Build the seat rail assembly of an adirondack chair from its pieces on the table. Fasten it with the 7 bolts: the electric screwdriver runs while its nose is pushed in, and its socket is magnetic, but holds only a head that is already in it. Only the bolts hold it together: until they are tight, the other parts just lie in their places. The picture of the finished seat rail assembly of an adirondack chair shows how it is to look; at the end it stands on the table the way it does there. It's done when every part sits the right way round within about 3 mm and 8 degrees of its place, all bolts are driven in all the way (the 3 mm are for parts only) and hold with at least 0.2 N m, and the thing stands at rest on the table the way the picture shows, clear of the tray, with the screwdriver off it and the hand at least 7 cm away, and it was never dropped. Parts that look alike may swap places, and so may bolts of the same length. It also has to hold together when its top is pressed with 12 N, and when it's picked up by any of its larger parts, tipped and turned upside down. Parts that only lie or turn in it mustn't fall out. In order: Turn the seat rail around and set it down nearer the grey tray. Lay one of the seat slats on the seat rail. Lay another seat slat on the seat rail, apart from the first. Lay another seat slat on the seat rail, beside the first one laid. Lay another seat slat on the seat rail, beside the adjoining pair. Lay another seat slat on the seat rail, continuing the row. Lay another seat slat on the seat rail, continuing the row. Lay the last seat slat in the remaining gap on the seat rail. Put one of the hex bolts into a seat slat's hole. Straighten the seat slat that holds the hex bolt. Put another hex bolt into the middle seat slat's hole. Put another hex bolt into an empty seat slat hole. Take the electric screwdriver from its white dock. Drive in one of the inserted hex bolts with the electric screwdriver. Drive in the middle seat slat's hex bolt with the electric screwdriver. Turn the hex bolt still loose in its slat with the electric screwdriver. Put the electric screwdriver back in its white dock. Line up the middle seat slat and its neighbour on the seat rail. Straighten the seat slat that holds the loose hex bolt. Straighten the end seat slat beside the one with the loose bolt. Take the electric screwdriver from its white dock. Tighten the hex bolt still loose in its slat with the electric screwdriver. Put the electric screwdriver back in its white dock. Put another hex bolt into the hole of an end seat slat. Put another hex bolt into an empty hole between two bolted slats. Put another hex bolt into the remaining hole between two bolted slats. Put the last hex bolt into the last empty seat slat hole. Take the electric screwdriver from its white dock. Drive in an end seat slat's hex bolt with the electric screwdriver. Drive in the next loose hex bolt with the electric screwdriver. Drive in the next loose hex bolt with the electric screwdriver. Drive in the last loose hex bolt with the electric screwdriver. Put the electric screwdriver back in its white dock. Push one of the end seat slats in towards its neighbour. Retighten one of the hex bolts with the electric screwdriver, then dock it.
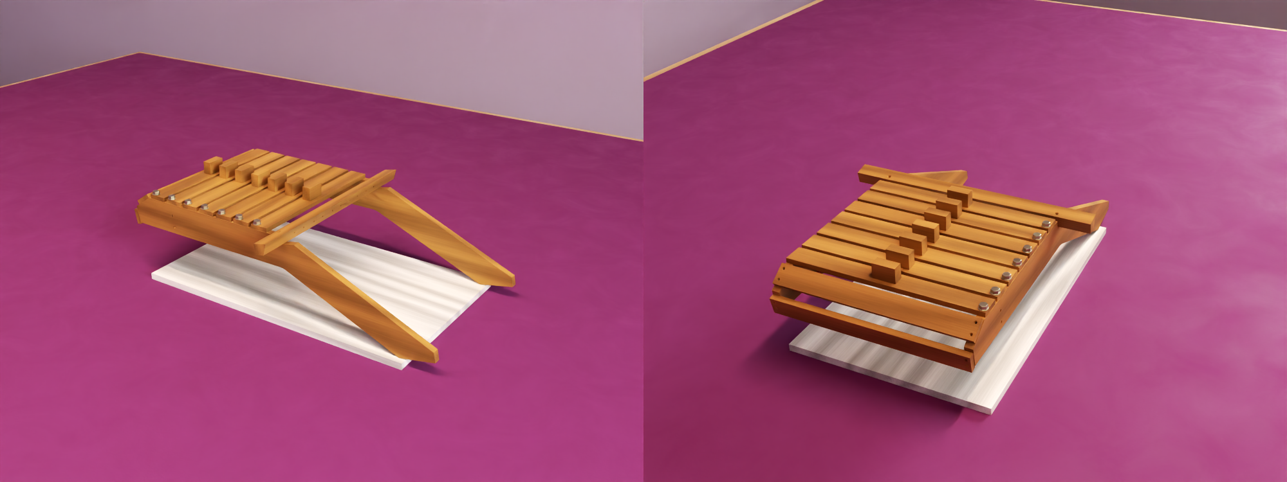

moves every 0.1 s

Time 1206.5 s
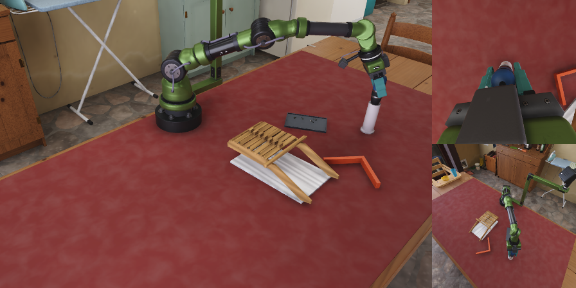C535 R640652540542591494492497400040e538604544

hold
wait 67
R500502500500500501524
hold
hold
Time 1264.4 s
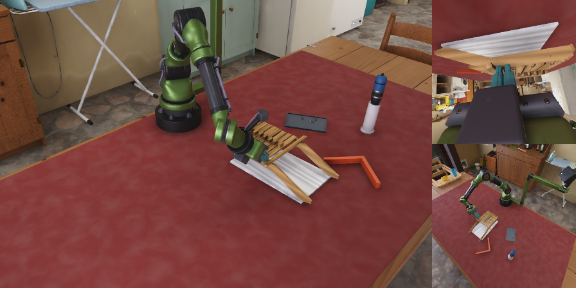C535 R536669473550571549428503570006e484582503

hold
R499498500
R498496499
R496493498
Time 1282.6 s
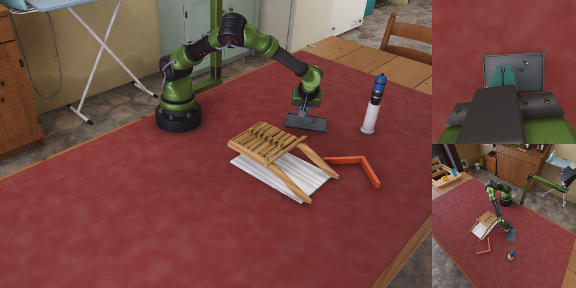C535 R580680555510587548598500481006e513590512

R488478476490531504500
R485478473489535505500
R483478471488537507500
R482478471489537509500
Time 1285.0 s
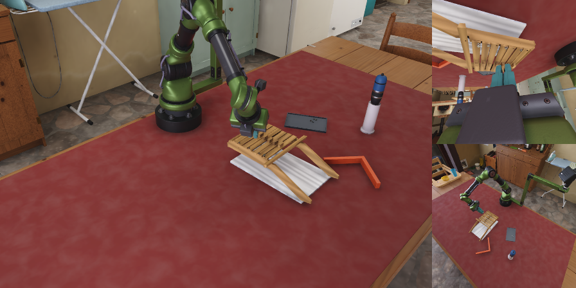C535 R529658484524580555407503536006e489573515

R492523482510532495500
R495520484508527495500
R497515488505520496500
R498510493503513497500
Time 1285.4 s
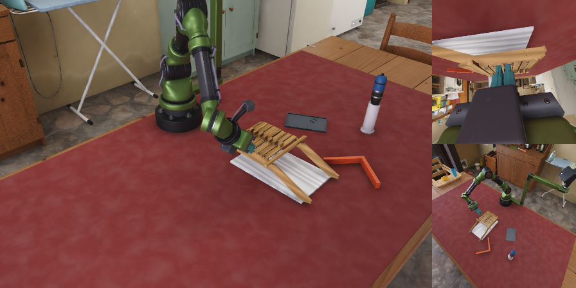C535 R527666478548572550426503567006e485577509

R499505497501506499500
hold
hold
hold
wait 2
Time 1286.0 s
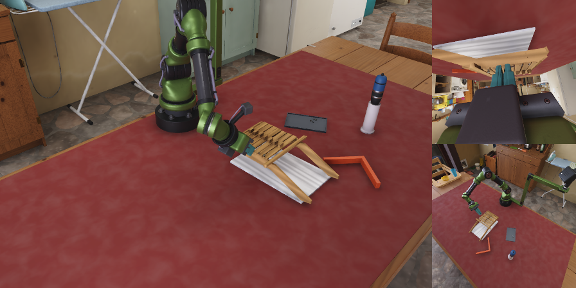C535 R526667477550571549428503569006e485577508

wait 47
R503500500501500500500
R505500501501501501500
R506501503
R505502504500500500500
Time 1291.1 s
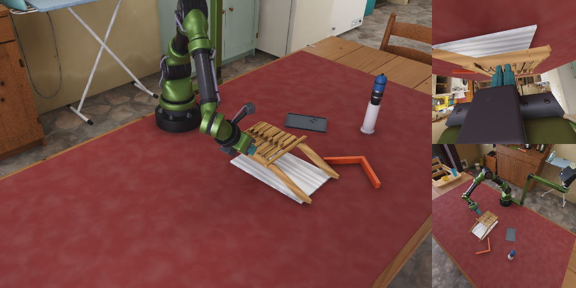C535 R528667478550571549429502570006e486577509

R503503503
R502503502
R501502501
hold
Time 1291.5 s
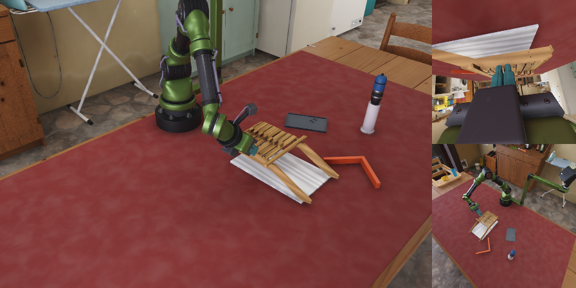C535 R529668479550571549428502570006e486578508

R500501500
hold
hold
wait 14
R500501500
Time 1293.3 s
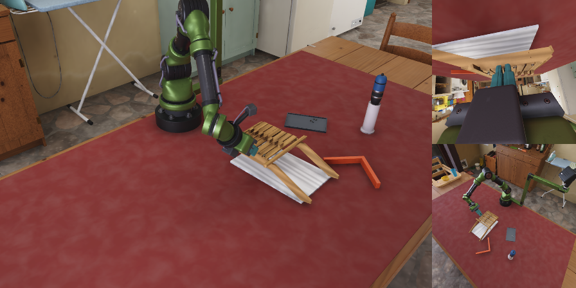C535 R529668479550571549428502570006e486578508

R500502500
R500502500
hold
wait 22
R499501501
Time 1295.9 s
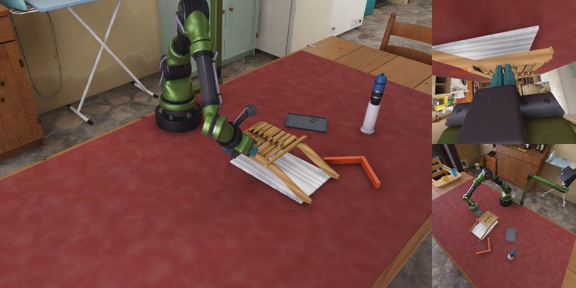C535 R529669479550571549428502570006e486578508

R499502502
hold
hold
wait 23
R501500501
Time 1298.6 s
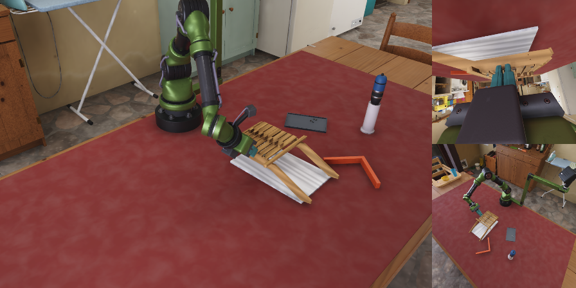C535 R529669479550571549428502570006e486578508

hold
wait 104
R500500500500500500514
R500500500500500500504
hold
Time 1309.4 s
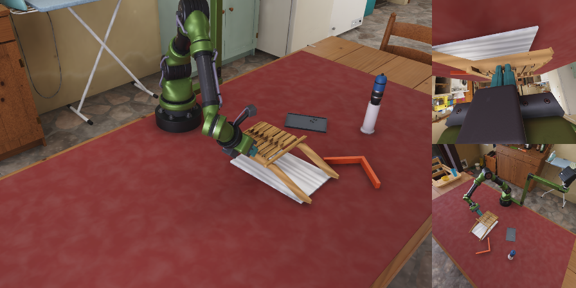C535 R529669480550571549428502570006e486578508

R499498499
R499496499
R498493498
R498489499499499501500
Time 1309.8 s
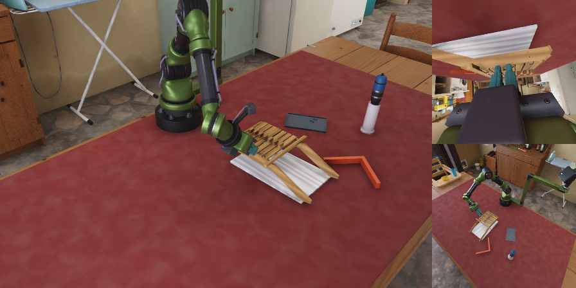C535 R528667479550571549428502570010e486577509

R500484502498496502500
R504482509495492504500
R511481517492488507500
R517481525489484508503
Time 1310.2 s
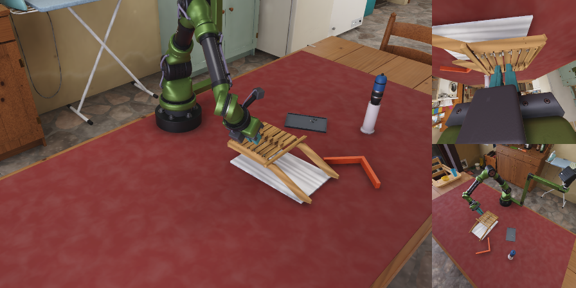C535 R532659484537579548419502559010e487573516

R521484532486481509500
R524488537484479509500
R526493539484479508500
R527498538483479506500
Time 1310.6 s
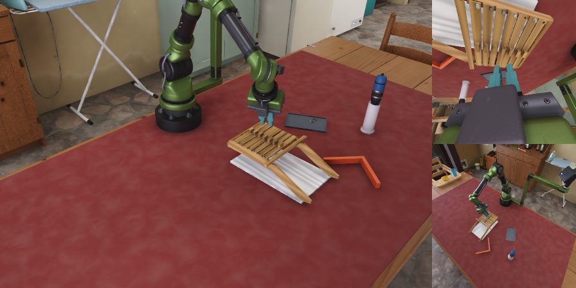C535 R542655499514592536405502532013e490566530

R529504537482479505500
R531508536482479504500
R531510535482479502500
R530512534482479500500
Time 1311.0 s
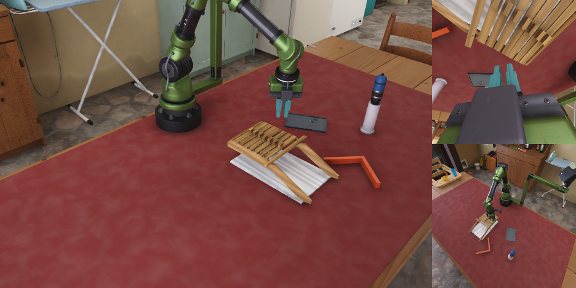C535 R555658515502599512400502500013e494565540

R530514534482479499500
R531516535482479498500
R532517535482479496500
R532518535483479494500
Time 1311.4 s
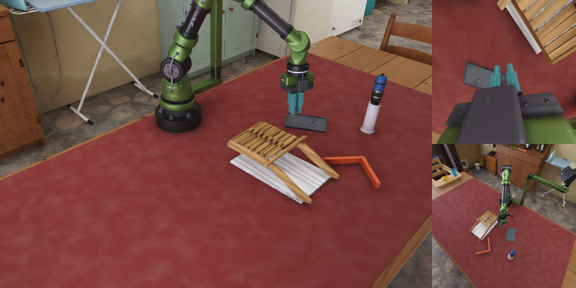C535 R569665529506599486405501468013e500566547

R531518534483479493500
R531520532484479492500
R531524530484479491500
R530525528485480490500
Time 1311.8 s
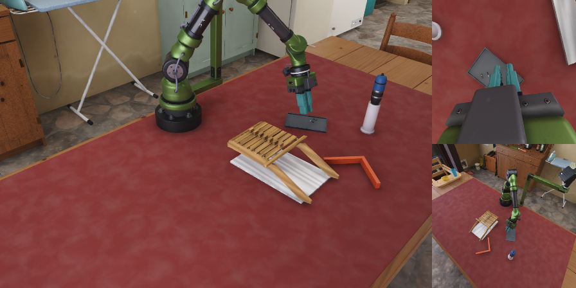C535 R581673542522593469417501444013e509570556

R527524527488482490500e520514524
R522520522491485491500e517513517
R514515515494490493500
R508509508497494496500
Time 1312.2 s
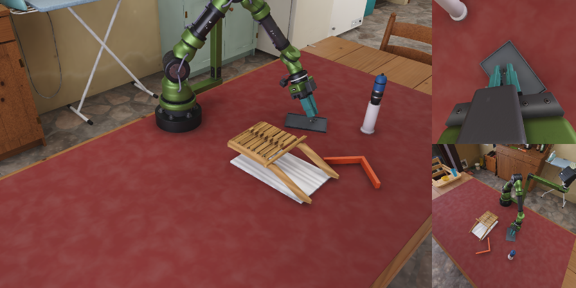C535 R591682552541583464433501426013e516575565

R503504503e503503502
hold
hold
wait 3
R500500500
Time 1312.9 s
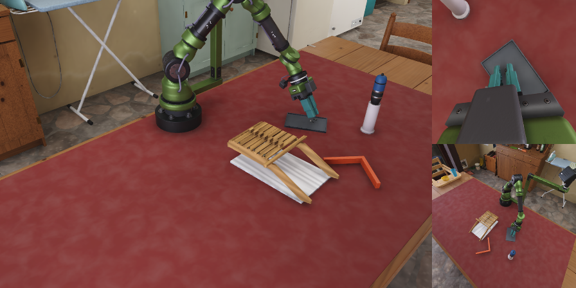C535 R591683552542583464434501425013e516576566

hold
hold
R500500500499500500500
hold
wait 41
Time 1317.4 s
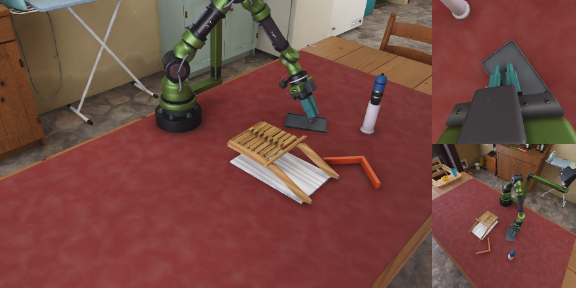C535 R591683552542583463434500425013e516576566

R500502500
R500505499500501500500e504503497
R500509499
R500510499500501500500e507506497
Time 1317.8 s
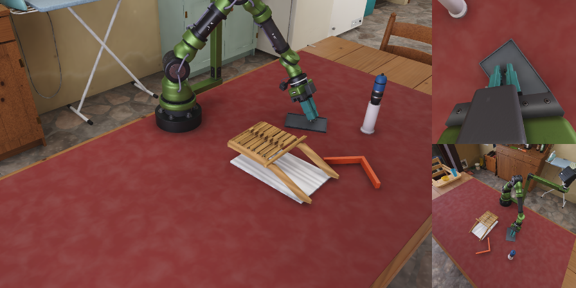C535 R591685552542583463433500426013e518577566

R500509500
R500505500e504503496
R500503500
R500502500e503502495
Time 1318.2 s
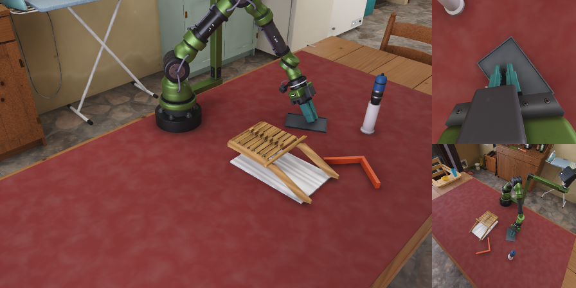C535 R591687552542583463433500426013e520579564

R501502501
hold
hold
R500501500500500500487
hold
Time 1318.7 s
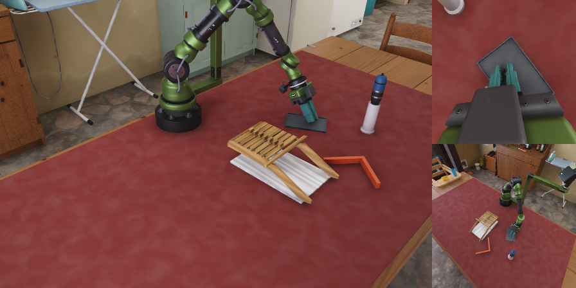C535 R591688552541583462432500426013e520579563

hold
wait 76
R500500500
R500498500
R498492498501502501500
